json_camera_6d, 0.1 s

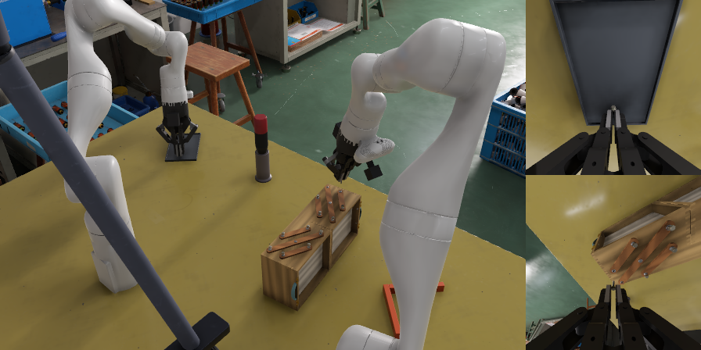R 183 -8 1263, -10 58 81, -89 31 -34, 6. L -253 -82 1664, 4 93 36, 100 -3 -4, 3. Camera 945, -4 -80 -60
{"right": {"position": [0.183, -0.008, 1.263], "rotation": [0.453, 0.749, -0.484, -0.886, 0.315, -0.342], "gripper": 0.006}, "left": {"position": [-0.253, -0.082, 1.664], "rotation": [0.031, -0.356, 0.934, 0.999, -0.025, -0.043], "gripper": 0.003}}

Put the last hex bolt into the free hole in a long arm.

{"right": {"position": [0.183, -0.005, 1.265], "rotation": [0.453, 0.749, -0.484, -0.886, 0.315, -0.342], "gripper": 0.006}, "left": {"position": [-0.253, -0.081, 1.664], "rotation": [0.030, -0.356, 0.934, 0.999, -0.025, -0.042], "gripper": 0.004}}
